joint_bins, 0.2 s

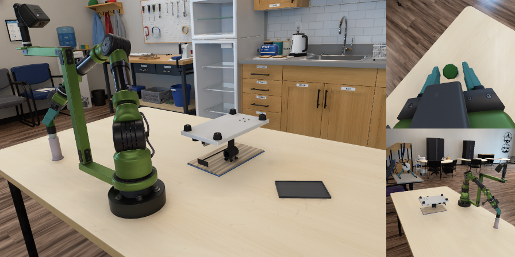R joints -51 37 37 84 1 53 -84, 20 553 936, -46 41 -79, 66 75 0, 56. Camera -481 -666 1258, 71 63 -32, 65 -76 -6

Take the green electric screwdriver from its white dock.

127 131 128 129 128 124 129 153
